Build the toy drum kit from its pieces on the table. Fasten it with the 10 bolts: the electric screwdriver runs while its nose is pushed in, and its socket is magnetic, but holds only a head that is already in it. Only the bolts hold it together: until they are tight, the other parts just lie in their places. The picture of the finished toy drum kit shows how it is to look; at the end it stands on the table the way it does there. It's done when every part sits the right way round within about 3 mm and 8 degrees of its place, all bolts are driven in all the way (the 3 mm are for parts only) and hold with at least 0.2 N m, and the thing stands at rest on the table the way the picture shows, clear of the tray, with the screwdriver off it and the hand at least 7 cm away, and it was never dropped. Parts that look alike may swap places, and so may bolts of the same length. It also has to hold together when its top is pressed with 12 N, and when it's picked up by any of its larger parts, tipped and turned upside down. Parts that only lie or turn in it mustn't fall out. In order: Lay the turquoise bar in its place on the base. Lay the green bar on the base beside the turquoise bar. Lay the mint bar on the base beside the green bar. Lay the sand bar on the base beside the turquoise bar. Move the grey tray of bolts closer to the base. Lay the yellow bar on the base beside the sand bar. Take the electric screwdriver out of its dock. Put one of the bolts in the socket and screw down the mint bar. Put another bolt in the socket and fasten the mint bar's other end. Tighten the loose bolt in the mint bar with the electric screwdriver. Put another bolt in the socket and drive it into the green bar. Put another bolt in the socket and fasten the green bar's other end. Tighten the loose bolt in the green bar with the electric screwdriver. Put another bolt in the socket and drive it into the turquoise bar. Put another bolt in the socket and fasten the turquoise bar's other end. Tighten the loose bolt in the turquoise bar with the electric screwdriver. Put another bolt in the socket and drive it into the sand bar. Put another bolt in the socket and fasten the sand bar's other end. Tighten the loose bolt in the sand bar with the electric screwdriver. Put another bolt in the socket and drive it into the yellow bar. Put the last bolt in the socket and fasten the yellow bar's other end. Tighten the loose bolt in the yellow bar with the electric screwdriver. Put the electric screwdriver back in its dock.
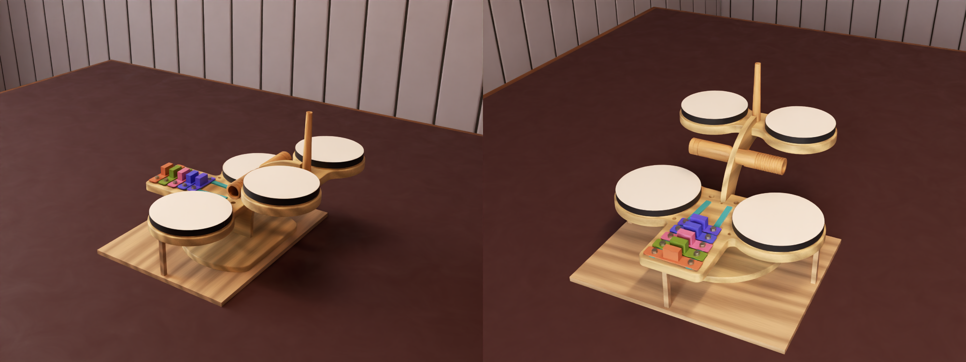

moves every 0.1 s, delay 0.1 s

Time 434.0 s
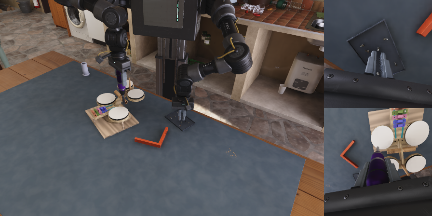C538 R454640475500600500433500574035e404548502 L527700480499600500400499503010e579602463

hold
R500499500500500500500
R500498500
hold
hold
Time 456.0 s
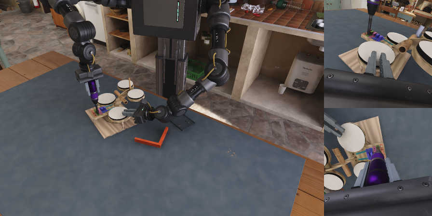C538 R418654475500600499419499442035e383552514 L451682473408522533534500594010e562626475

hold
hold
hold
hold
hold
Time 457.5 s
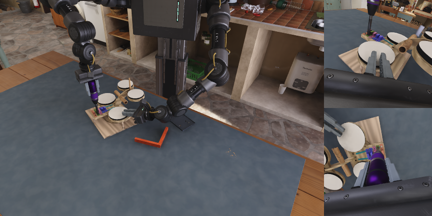C538 R418655475500600499419499441035e383552514 L451682473408522533534500594010e563626475

hold
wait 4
R500502500
R500498500
R499493501
R497489503
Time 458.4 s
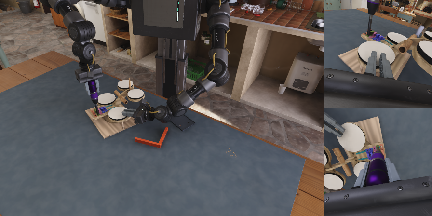C538 R418654475500600499419500442035e383552514 L451682473408522533534500594010e563626475

R494485507
R490490515
R487497519
R487502517
R491503511
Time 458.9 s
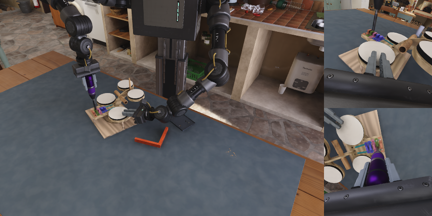C538 R413651481500600499419500442035e377549520 L451682473408522533533500594010e563626475

R496505505
R499505502
R500504501
R500502501
R500501500
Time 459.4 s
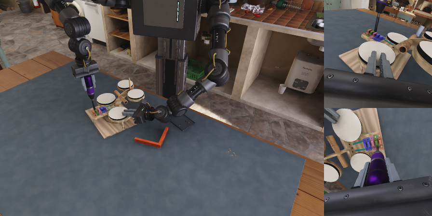C538 R412653483500600500419500442035e376551521 L451682473408522533533500594010e563626475

hold
hold
hold
hold
hold
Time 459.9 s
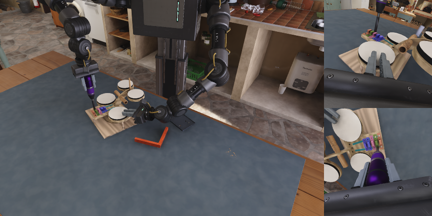C538 R412653483500600500419500442035e376551521 L451682473408522533533500594010e563626475

R500501500
R500502500
R500504500
R500506500
R500508500
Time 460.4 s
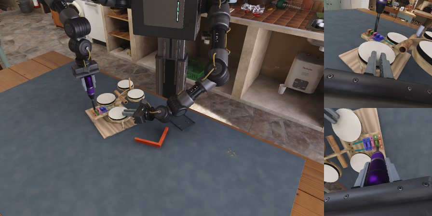C538 R412654483500600500419500442035e376552521 L451682473408522533533500594010e563626475

R500507500
hold
R500504500
hold
hold
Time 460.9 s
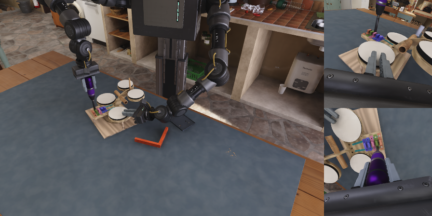C538 R412655483500600499419499442035e376552520 L451682473408522533533500594010e562626475

hold
hold
hold
hold
hold
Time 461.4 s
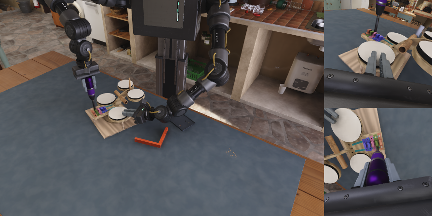C538 R412655483500600499419499442035e376552520 L451682473408522533534500594010e563626475

hold
hold
hold
hold
hold
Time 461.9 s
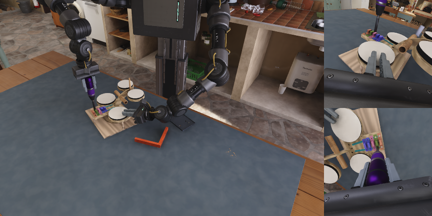C538 R412655483500600499419499442035e376552520 L451682473408522533534500594010e563626475

hold
hold
R499503500
hold
hold
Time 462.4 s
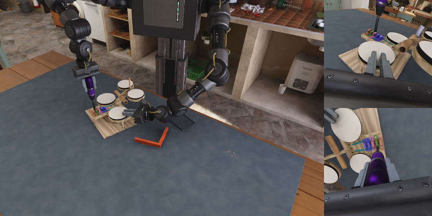C538 R412655483500600499419500442035e376552520 L451682473408522533533500594010e563626475

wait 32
R500502500
R500499500
R500496500
R500493500
R500488500
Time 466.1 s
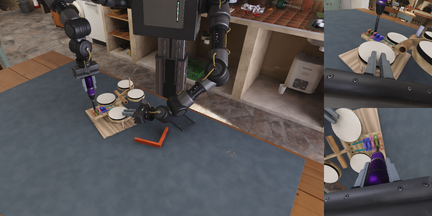C538 R412654483500600499419500442035e376552521 L451682473408522533534500594010e563626475

R500480499
R503480498500503500500 L505500500
R509485497500509500500 L511494498
R515491496500515500500 L519489496498500497500
R520492495500519500500 L526489497494501494500
